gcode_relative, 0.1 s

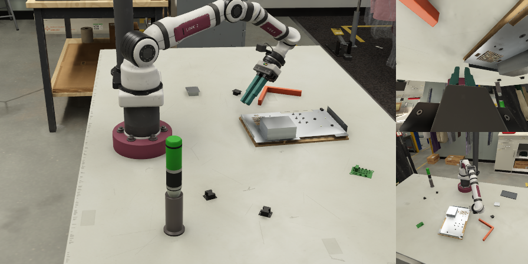R 334 167 815, -60 -37 -71, 44 -89 8, 12. Camera 1 -1324 1496, 11 88 -47, 99 -11 2

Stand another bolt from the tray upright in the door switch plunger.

G91 G1 X-10.9 Y15.7 Z1.5 A-0.5 B-2.3 C-1.3 S12.2
